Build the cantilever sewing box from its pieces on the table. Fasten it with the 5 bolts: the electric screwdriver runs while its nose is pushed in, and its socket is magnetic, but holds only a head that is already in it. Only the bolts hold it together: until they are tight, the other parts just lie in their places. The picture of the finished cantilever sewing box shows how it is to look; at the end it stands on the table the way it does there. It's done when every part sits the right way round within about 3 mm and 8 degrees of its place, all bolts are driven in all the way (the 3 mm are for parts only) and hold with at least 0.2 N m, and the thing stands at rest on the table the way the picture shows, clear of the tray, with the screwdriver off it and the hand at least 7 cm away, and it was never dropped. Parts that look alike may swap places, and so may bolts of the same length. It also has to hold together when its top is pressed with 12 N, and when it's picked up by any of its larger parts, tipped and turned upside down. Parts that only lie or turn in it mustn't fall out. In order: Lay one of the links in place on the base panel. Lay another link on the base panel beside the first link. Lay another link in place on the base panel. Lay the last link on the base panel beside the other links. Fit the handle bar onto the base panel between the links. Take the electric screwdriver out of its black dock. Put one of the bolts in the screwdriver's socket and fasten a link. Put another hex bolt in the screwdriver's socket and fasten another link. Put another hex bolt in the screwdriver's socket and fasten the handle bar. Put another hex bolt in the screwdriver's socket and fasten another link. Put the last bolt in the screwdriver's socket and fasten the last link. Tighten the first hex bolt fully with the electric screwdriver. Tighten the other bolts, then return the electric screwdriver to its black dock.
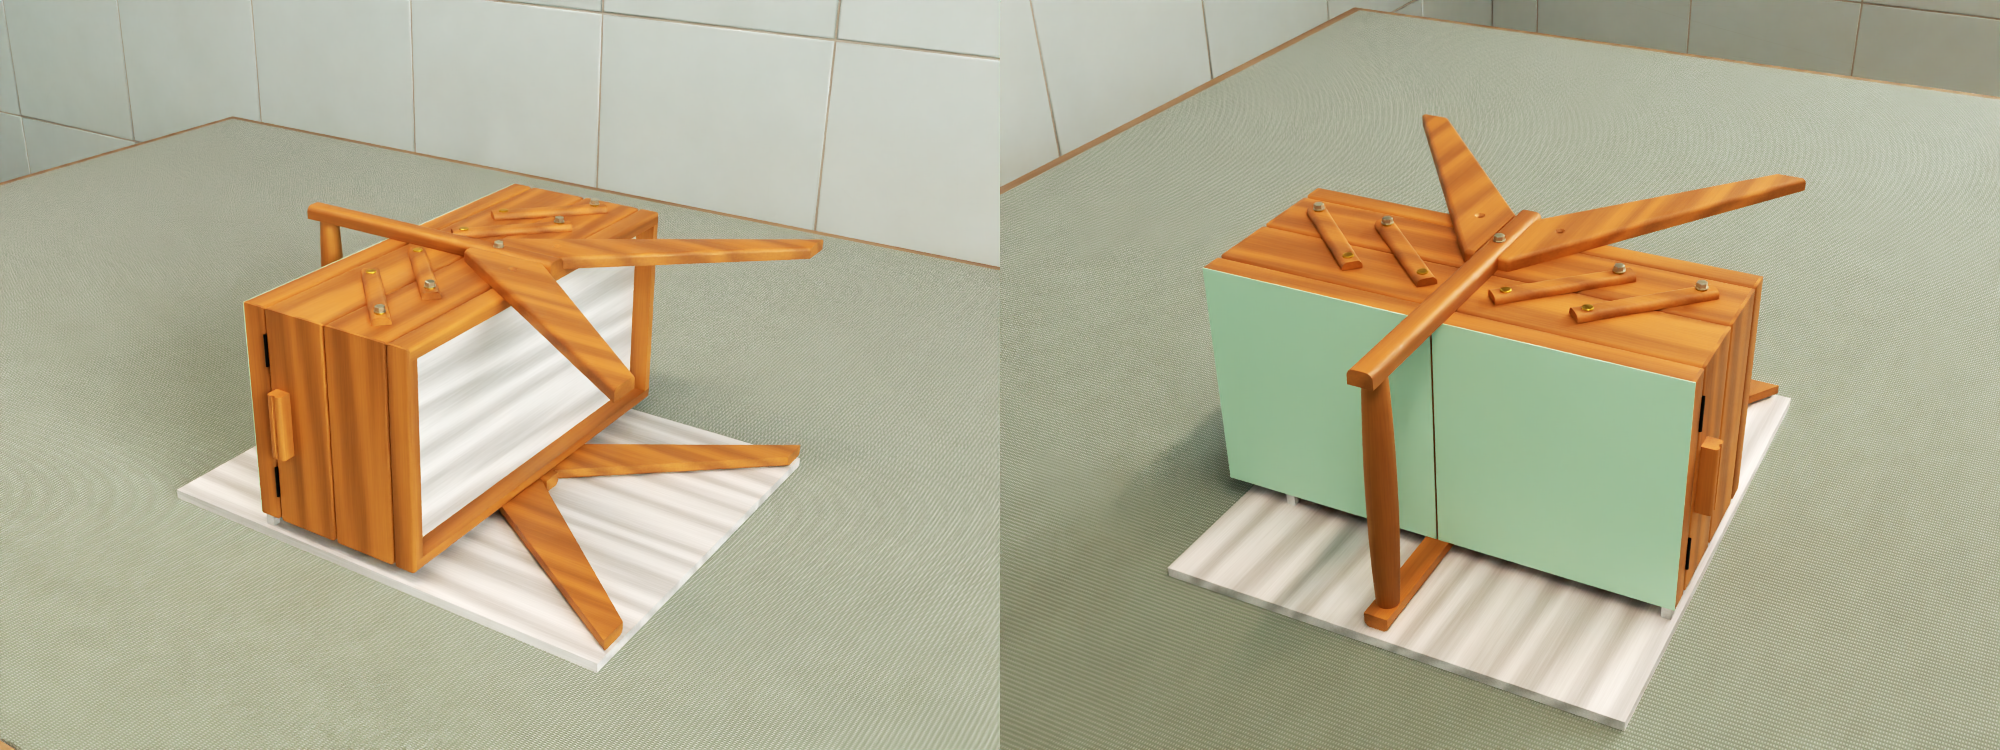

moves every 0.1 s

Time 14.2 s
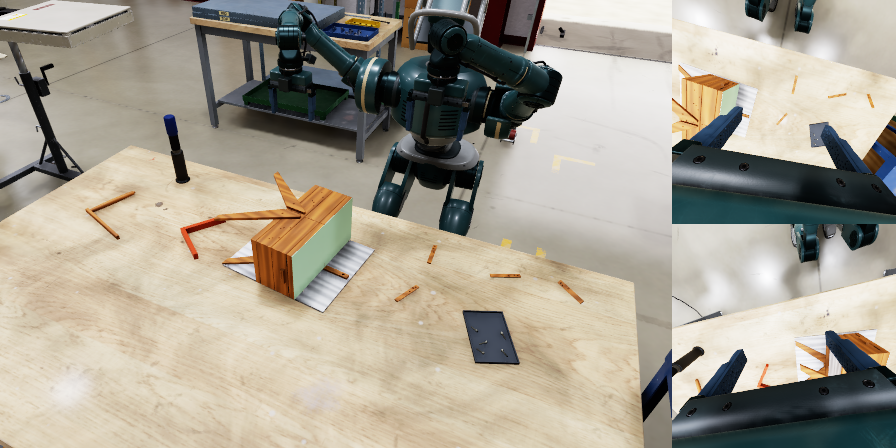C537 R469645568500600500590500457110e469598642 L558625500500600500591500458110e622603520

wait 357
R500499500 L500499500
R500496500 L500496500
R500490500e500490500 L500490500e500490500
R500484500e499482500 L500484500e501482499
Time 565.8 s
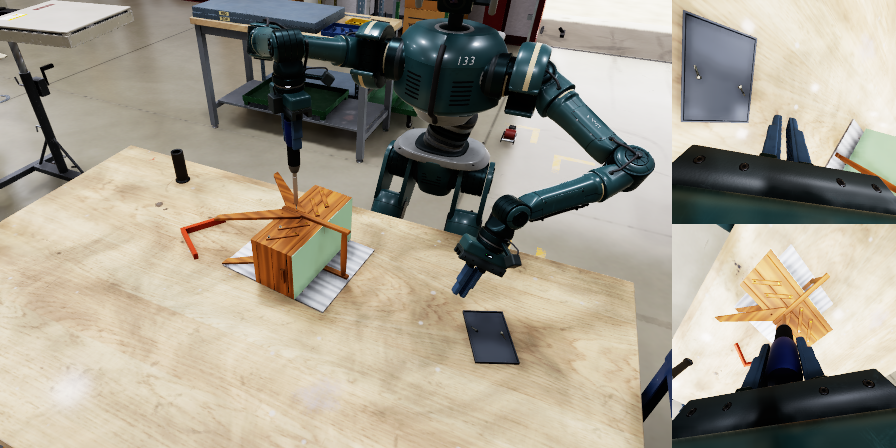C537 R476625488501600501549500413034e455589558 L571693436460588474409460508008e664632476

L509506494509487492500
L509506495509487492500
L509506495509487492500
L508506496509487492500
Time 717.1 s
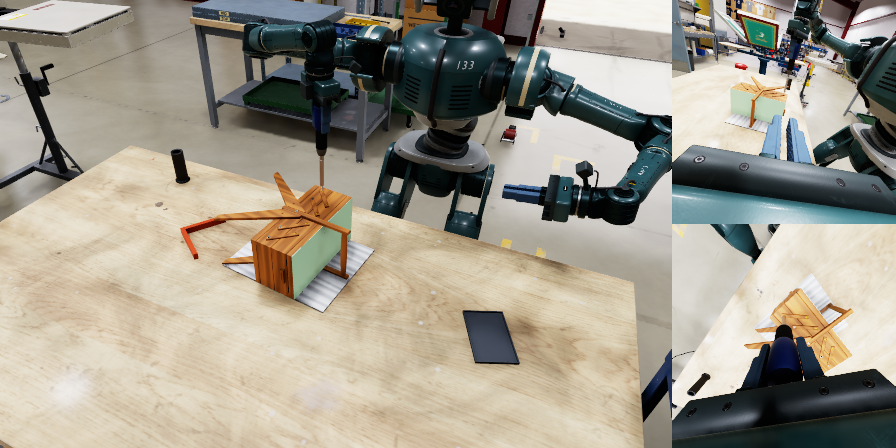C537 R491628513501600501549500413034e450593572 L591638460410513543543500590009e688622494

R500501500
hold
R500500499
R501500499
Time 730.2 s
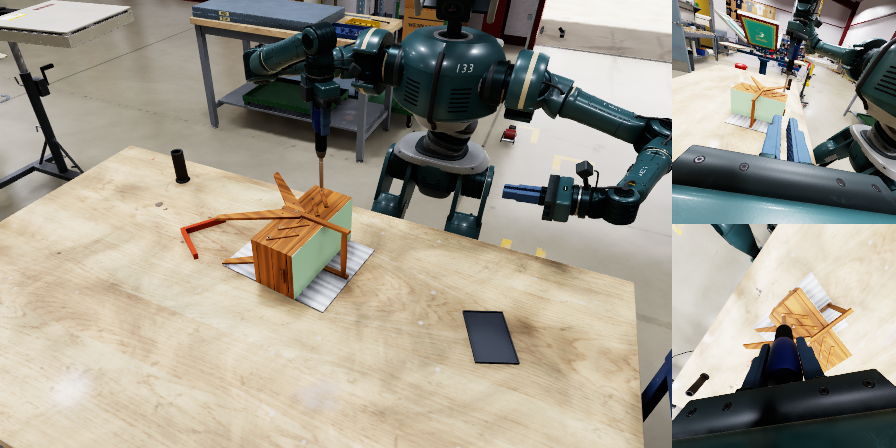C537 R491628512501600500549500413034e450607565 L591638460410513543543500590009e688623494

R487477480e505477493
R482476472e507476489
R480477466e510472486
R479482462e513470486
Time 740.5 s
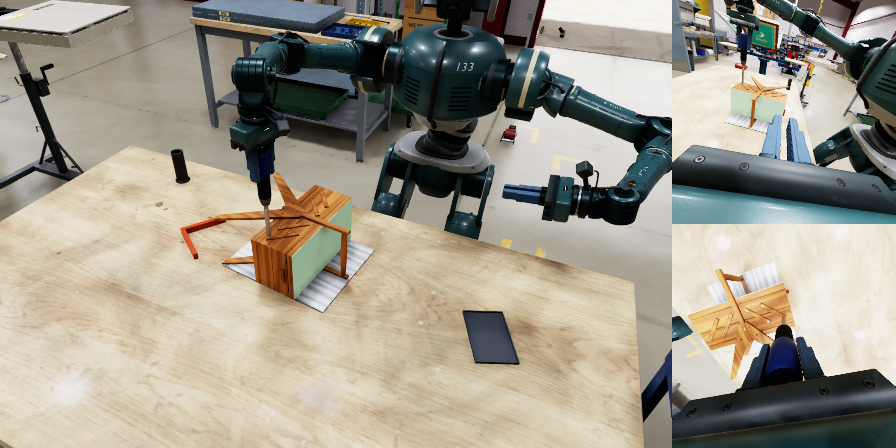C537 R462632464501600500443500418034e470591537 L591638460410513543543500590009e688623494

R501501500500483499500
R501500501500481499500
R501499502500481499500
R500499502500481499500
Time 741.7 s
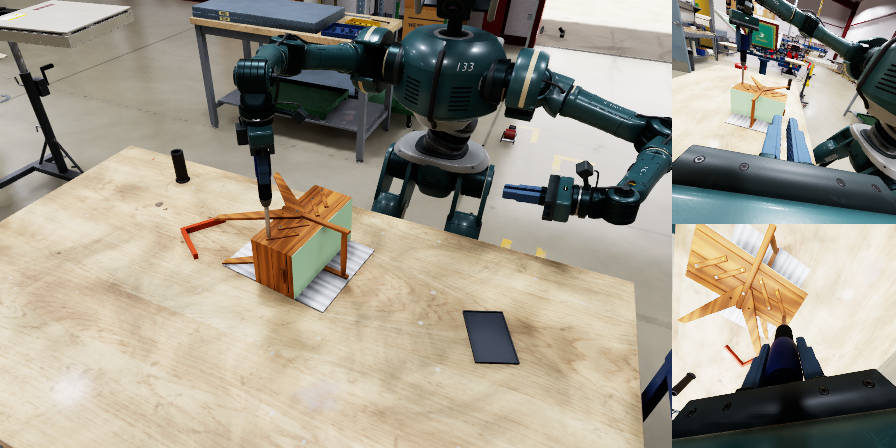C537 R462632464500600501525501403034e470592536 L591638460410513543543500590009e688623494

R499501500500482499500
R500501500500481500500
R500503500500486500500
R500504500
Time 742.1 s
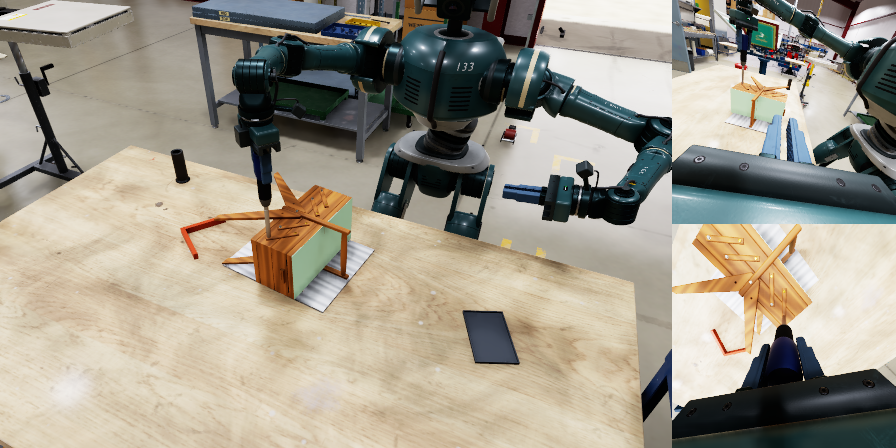C537 R461632464500600501549500413034e470592536 L591638460410513543543500590009e688623494

R500506500
R500507500
hold
R500505499
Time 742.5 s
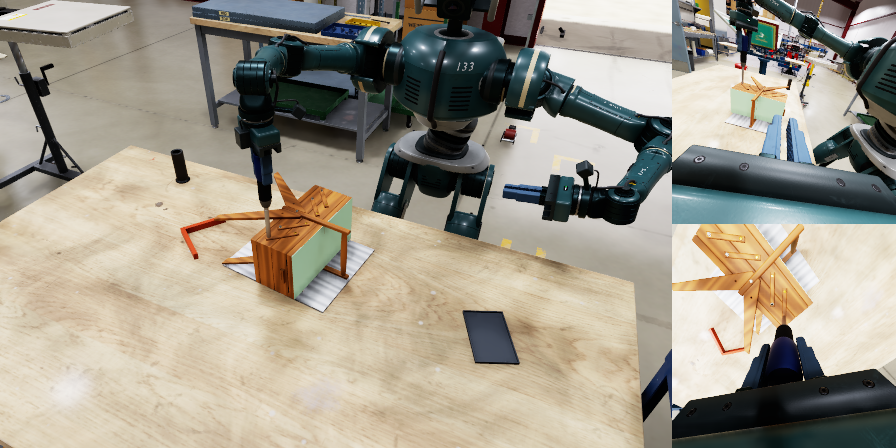C537 R461633464500600500550500413034e469593537 L591638460410513543543500590009e688623494

hold
hold
hold
hold
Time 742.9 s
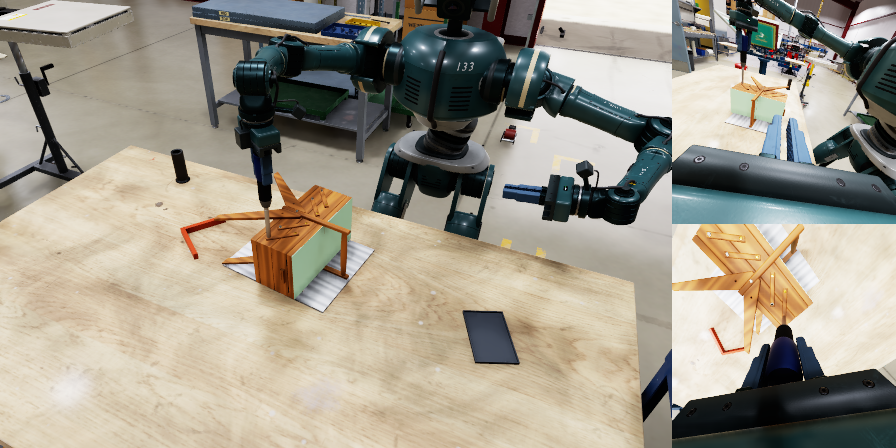C537 R461633464500600501550500413034e470593536 L591638460410513543543500590009e688623494

hold
hold
hold
hold
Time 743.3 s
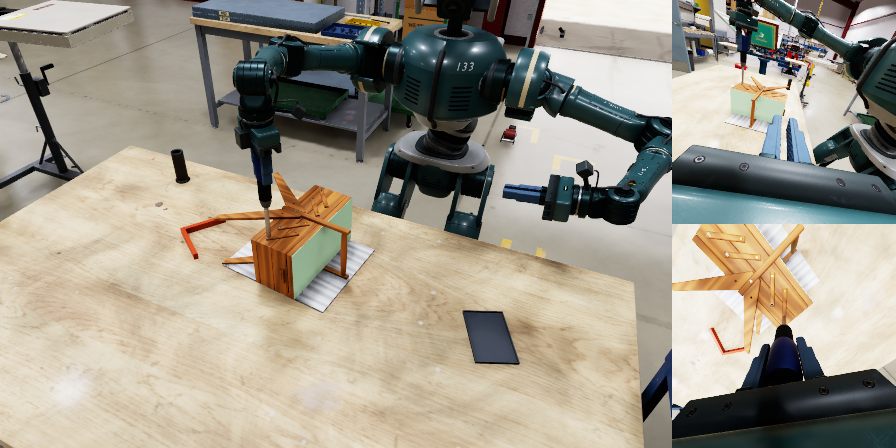C537 R461633464500600501550500413034e470593536 L591638460410513543543500590009e688623494

hold
hold
R500503500
R500500500
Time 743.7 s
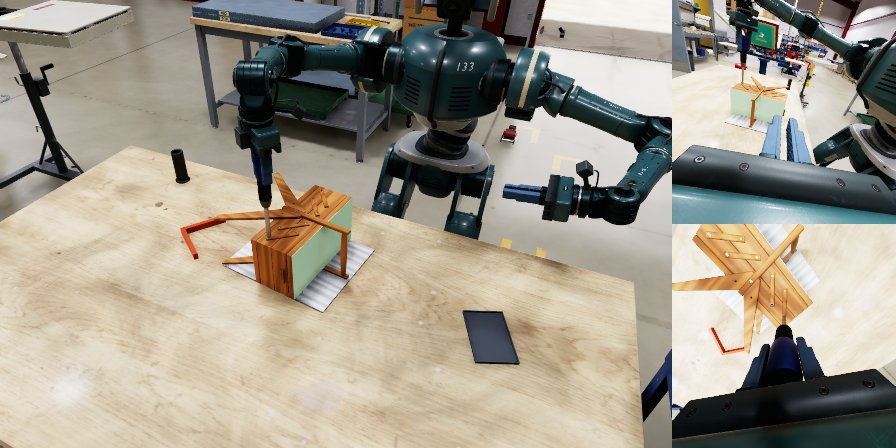C537 R461633464500600501550500413034e470592537 L591638460410513543543500590009e688623494

R500497500
R501495500
R501494500
hold
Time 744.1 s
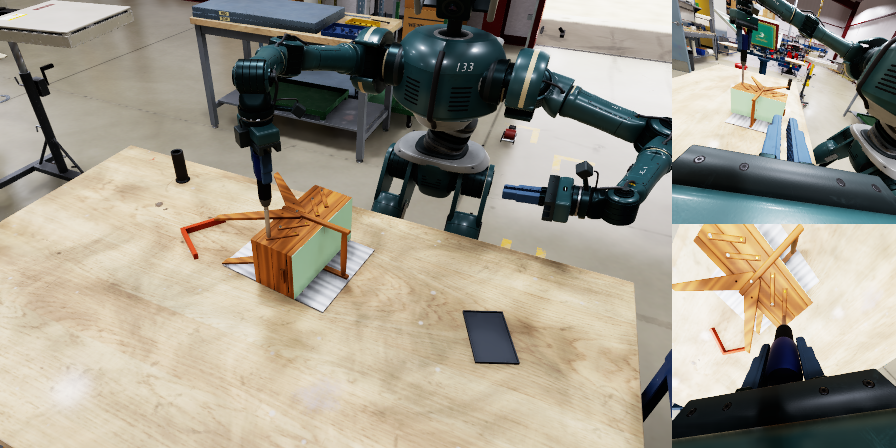C537 R461632464500600501550501413034e470592536 L591638460410513543543500590009e688623494

hold
hold
hold
hold
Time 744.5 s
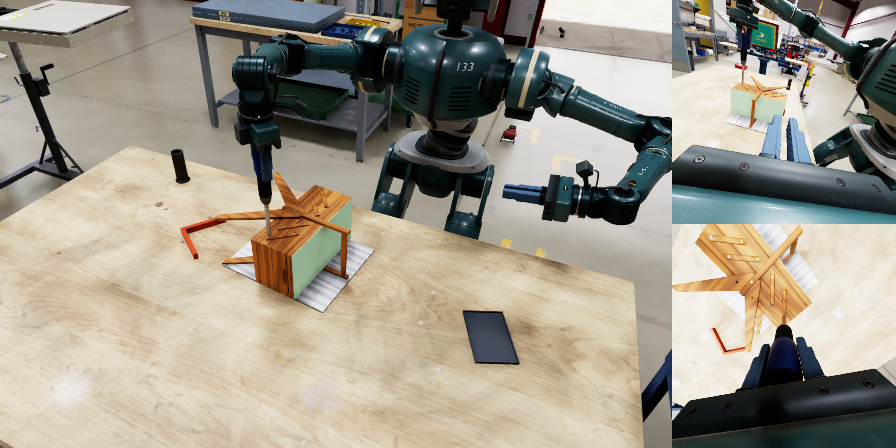C537 R462631464501600501549500413034e470591536 L591638460410513543543500590009e688623494

hold
R500501500
R500502500
R500502500500506500500
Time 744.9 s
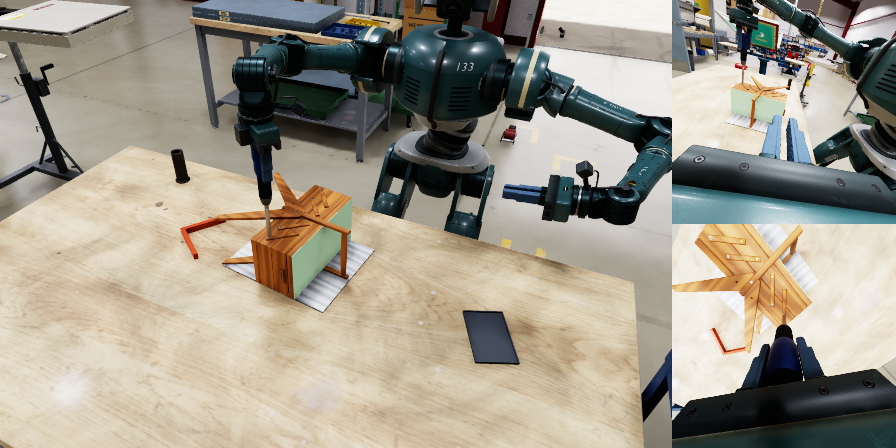C537 R462631464501600501549500413034e470592536 L591638460410513543543500590009e688623494

R500501500500513500500
R500501501500517500500
R500502502500519500500e499497503
R499502502500519500500
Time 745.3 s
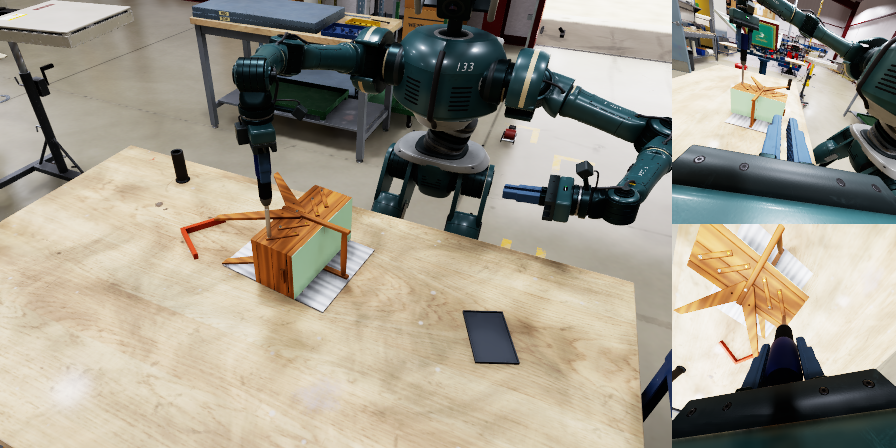C537 R462632464501600500531500405034e470591537 L591638460410513543543500590009e688623494

R498502501501519500500
R498502499501519500500
R500503498501518500500
R501503499500518500500
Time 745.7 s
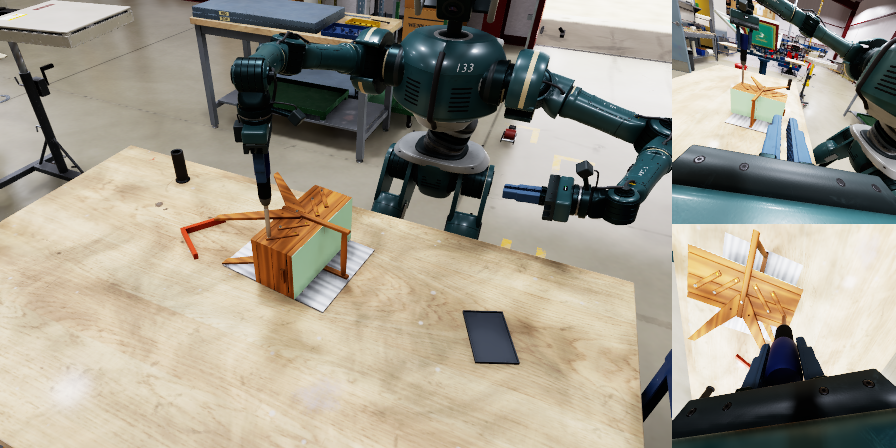C537 R461632464501600501499501400034e470591536 L591638460410513543543500590009e689624494

R501502501500519500500
R501502501500519500500
R500503501500518500500
R499502501501518499500
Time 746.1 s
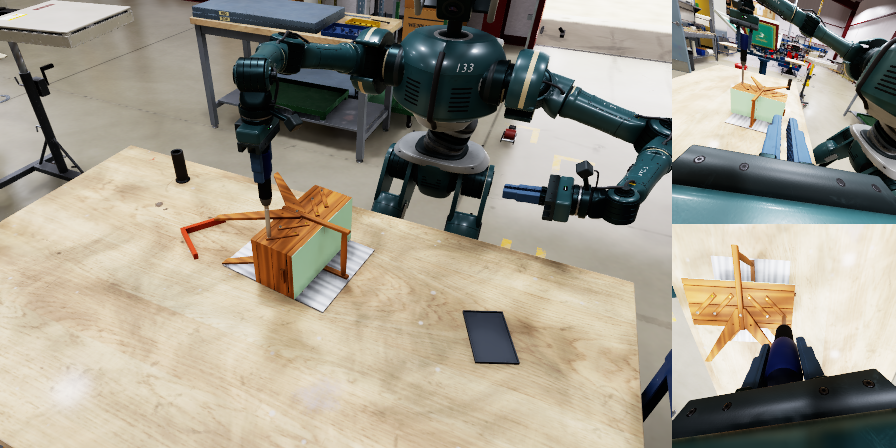C537 R462632464500600499470500405034e470591537 L591638460410513543543500590009e688624494

R499502500501519499500
R501502500501519500500
R501503500501518500500
R501503500500512500500
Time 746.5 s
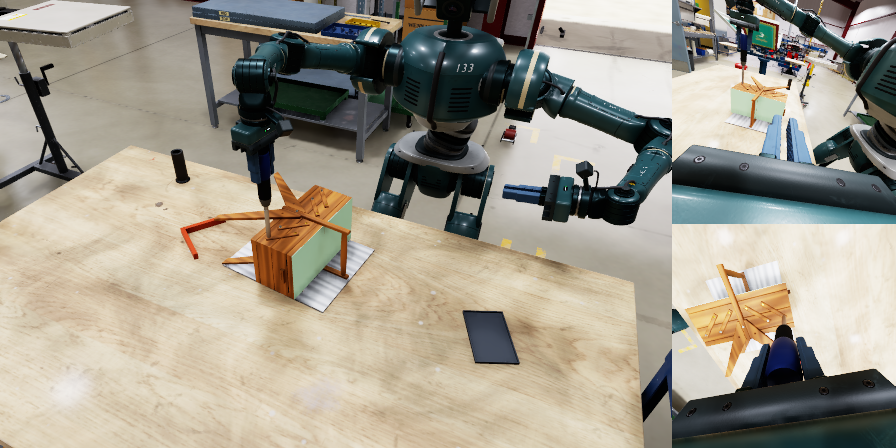C537 R462632464501600500444500417034e470591537 L591638460410513543543500590009e688624494

R500505500500505499500
R500506500
R500507499
hold
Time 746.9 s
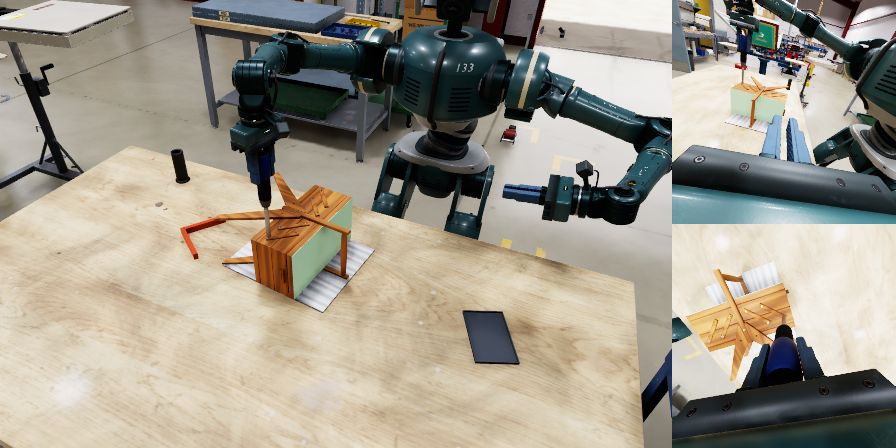C537 R462633464501600499441500419034e469591537 L591638460410513543543500590009e688624494

hold
hold
hold
hold
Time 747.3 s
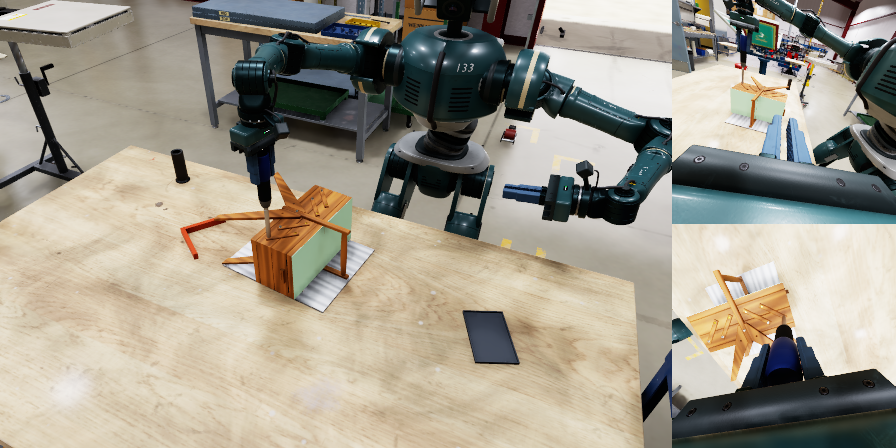C537 R462633464501600500440500420034e470591537 L591638460410513543543500590009e688624494

hold
hold
hold
hold
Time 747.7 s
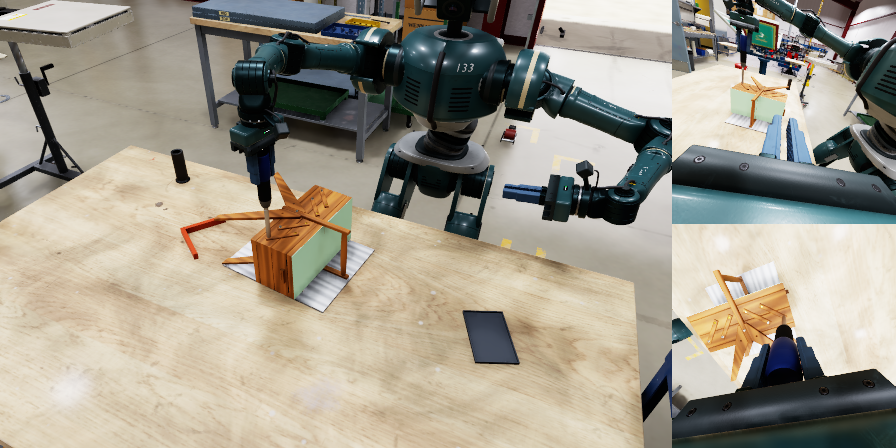C537 R462633464501600500440500420034e470591537 L591638460410513543543500590009e688624494

hold
hold
hold
R500503500
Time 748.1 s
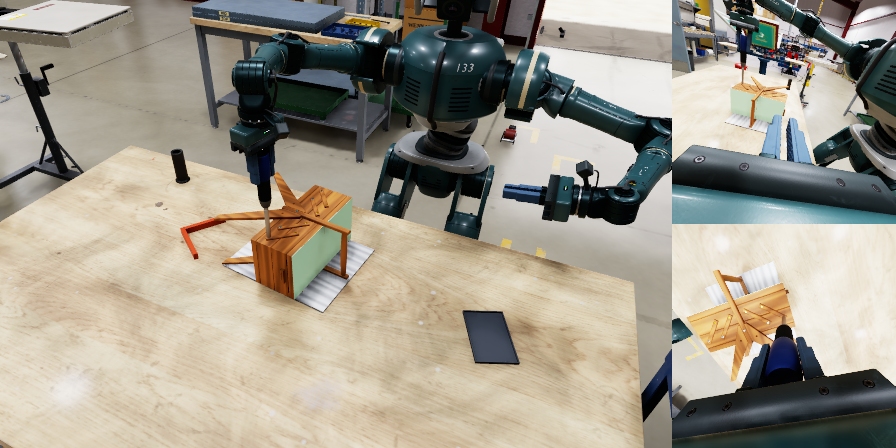C537 R462633464501600500440500420034e470591537 L591638460410513543543500590009e688624494

R501500500
R501497499
R501494499
R500494500
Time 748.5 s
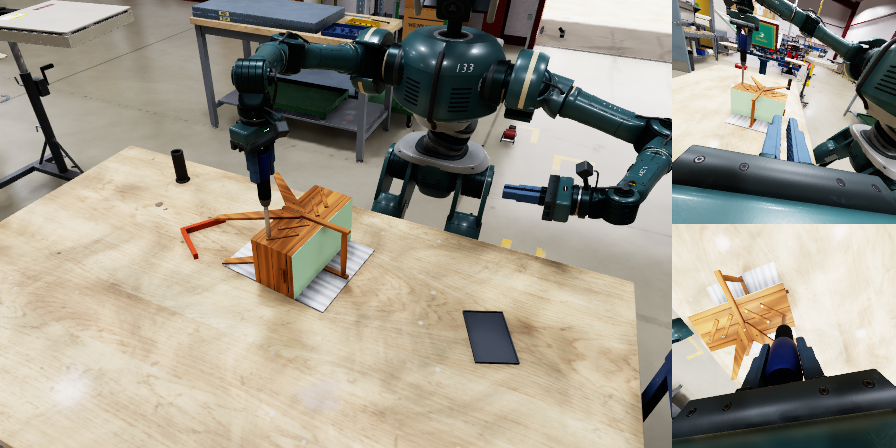C537 R462632464501600500440501420034e470591537 L591638460410513543543500590009e689624494

hold
hold
hold
hold
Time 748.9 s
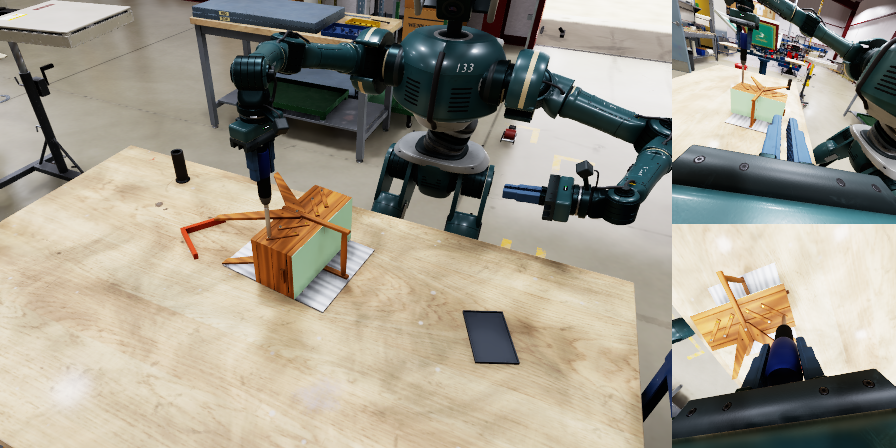C537 R462631464502600500441501420034e470590537 L591638460410513543543500590009e689624494

hold
hold
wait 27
R502496503
R505492507
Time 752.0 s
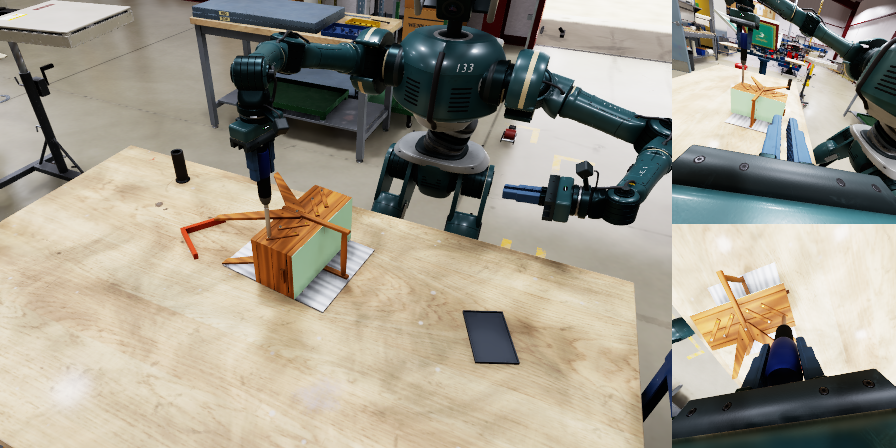C537 R462631464501600500441501419034e470590537 L591638460410513543543500590009e689624494

R509491515
R513496523
R512501521
R507506512
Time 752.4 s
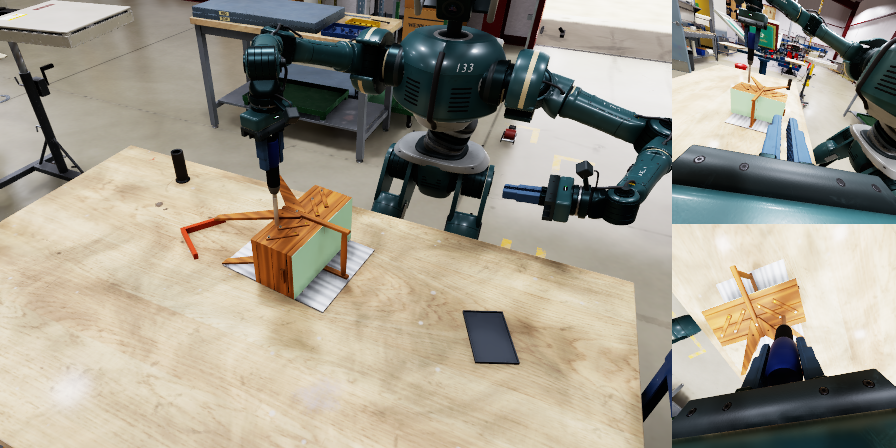C537 R466629472501600499441500419034e463589546 L591638460410513543543500590009e688624494

R504507504501500500500
R501506501
R500503500500495500500
R500501500500487500500
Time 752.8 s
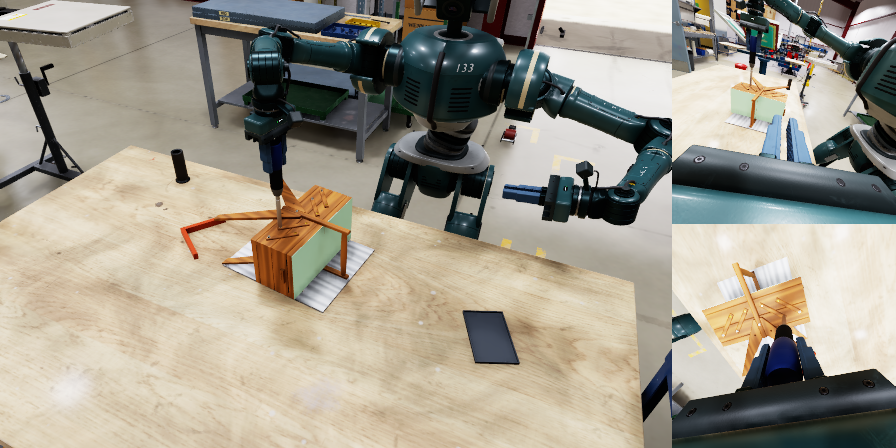C537 R467632473501600500443501418034e462590547 L591638460410513543543500590009e689624494

R501501500500483500500
R502502500500482500500
R501502501500481500500
R500502502500481500500e498499503
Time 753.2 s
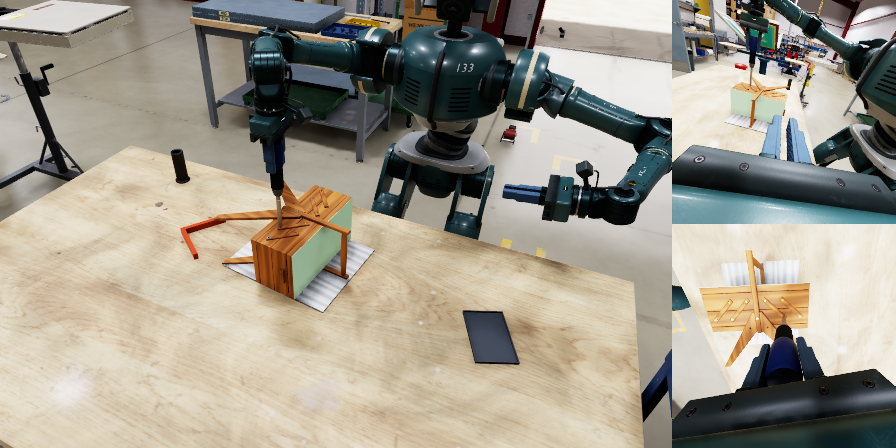C537 R468632473500600500468500405034e462590547 L591638460410513543543500590009e688624494

R499502502500481500500
R498502501501481500500
R498502500501482500500
R500502499501482500500
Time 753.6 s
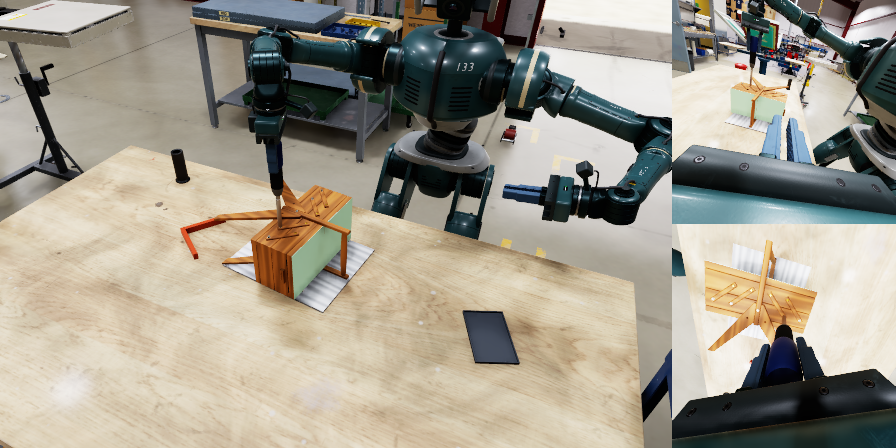C537 R467632474501600500496500400034e462590547 L591638460410513543543500590009e688623494

R500502499501481500500
R501502500500481500500
R501503501500482500500
R500503501501482500500
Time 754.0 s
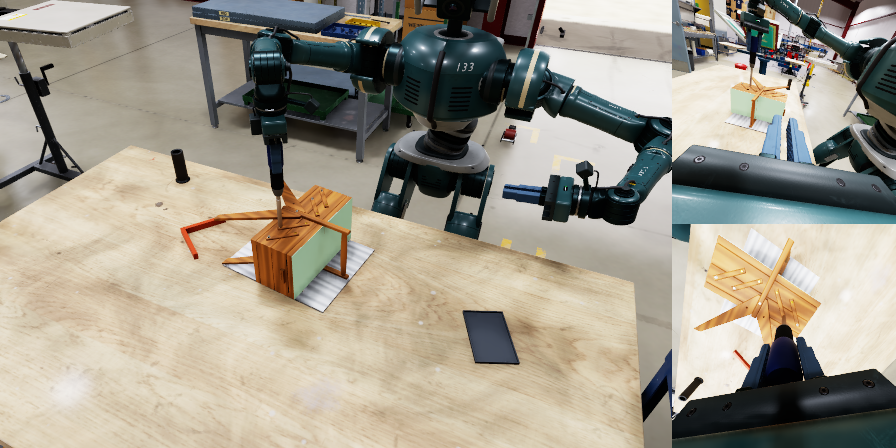C537 R467632474501600500525500403034e462591547 L591638460410513543543500590009e688623494

R500503500501481500500
R500503500501481500500
R499504500500486500500
R499506500
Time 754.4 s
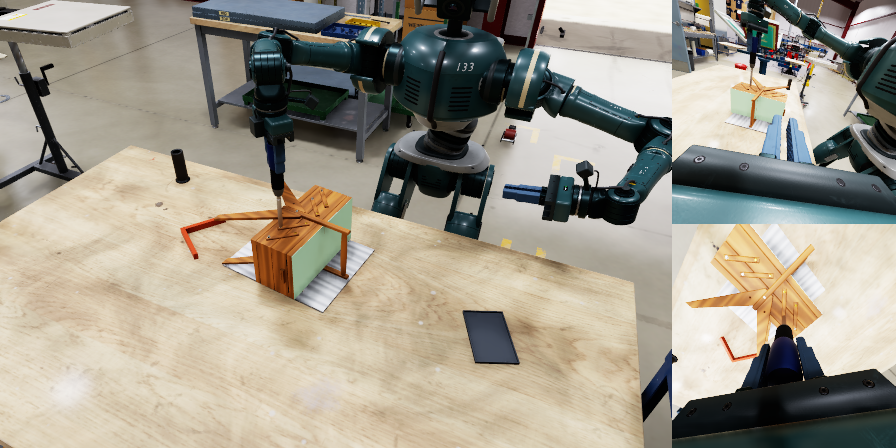C537 R467632474501600500549500413034e462592547 L591638460410513543543500590009e688623494

R499507499
R500508500
R500507500
hold
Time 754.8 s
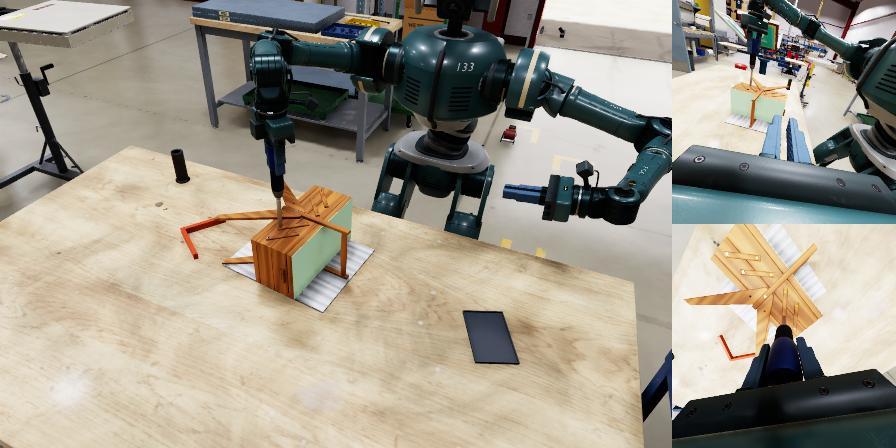C537 R467633474500600500550500413034e461592547 L591638460410513543543500590009e688623494

hold
hold
hold
hold
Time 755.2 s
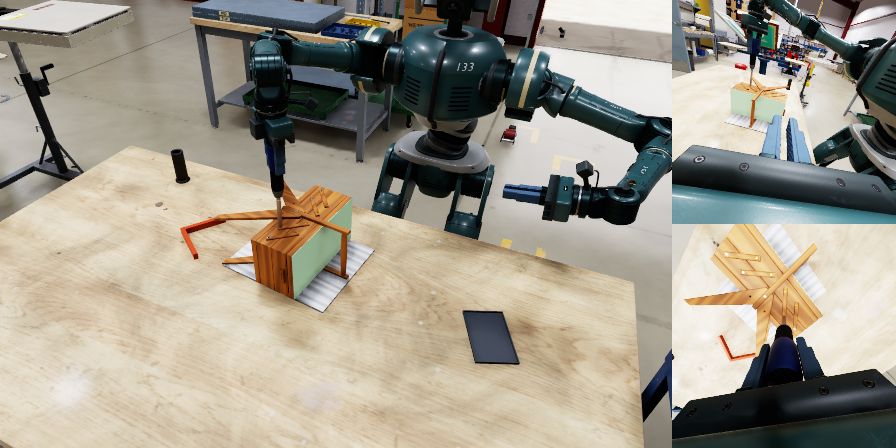C537 R467633474500600500550500413034e461592547 L591638460410513543543500590009e688623494

R500503500
R500501500
R500497500
R500494500
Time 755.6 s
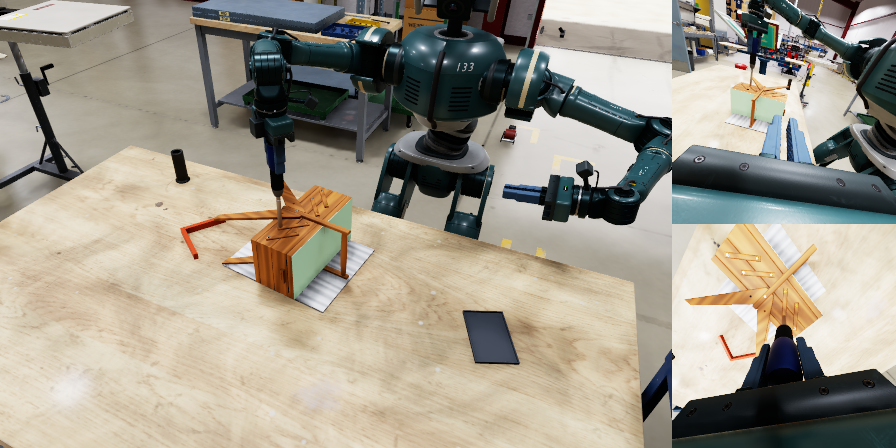C537 R467632474500600500550500413034e461592547 L591638460410513543543500590009e688623494

R500494500
hold
hold
hold
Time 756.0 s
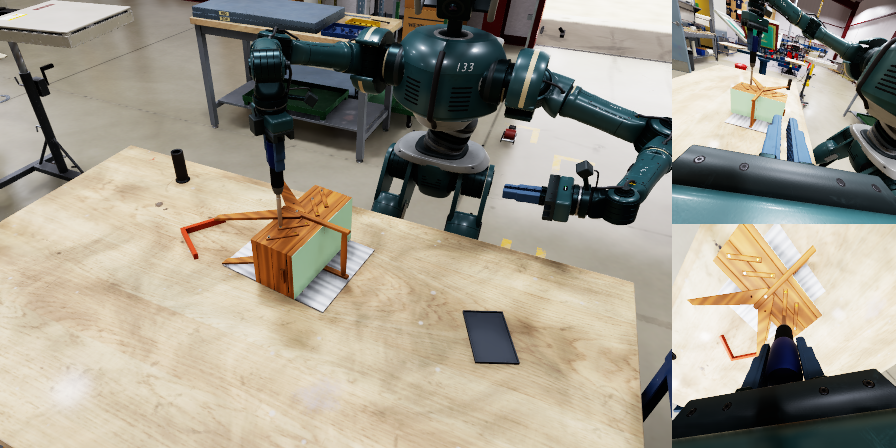C537 R467631474501600500549500413034e462591547 L591638460410513543543500590009e688623494

hold
hold
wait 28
R502495503
R504490506
